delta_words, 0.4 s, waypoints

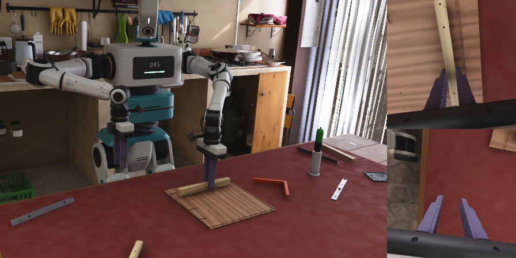R -239 588 1440, 0 100 0, 56 0 -83, 38. L 96 667 1476, 1 100 0, -55 0 84, 18. Base. Camera 702, 2 29 96, 100 -5 0

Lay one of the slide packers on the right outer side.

R right 0 L down 5 away 1 close 18
